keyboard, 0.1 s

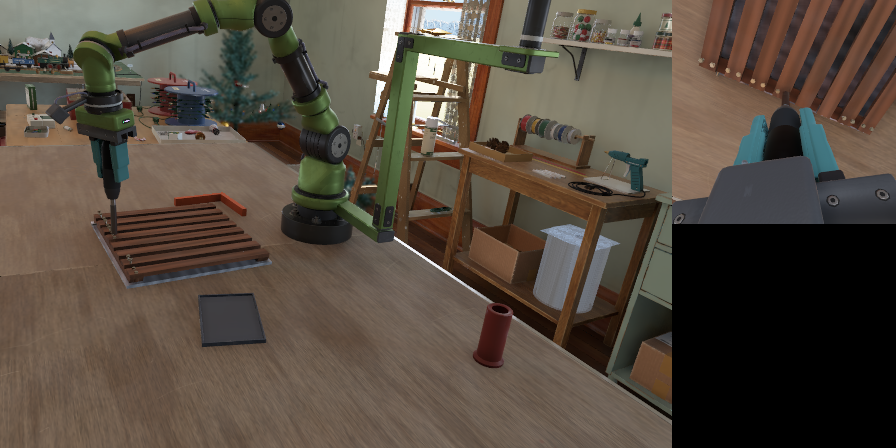R -392 317 992, 5 99 11, 92 0 -40, 31. Camera 476, 4 36 93, 99 -11 0

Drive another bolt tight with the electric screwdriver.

> a2 w3 x31
